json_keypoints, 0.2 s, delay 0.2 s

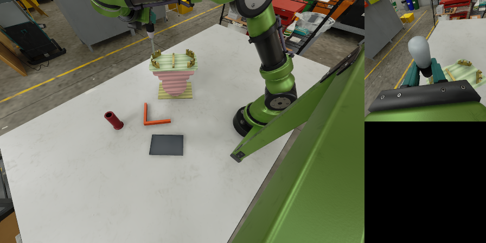R 514 146 1104, 48 -75 -46, -86 -50 -8, 32. Camera 28 452 1291, 36 -36 -86, -71 -71 0
{"arm": {"points": [455.9, 235.4, 1158.9, 536.2, 158.9, 1106.2, 491.5, 132.7, 1101.8]}}

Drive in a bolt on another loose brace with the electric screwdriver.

{"arm": {"points": [426.0, 234.0, 1146.8, 509.2, 155.2, 1105.4, 473.6, 134.0, 1096.1]}}
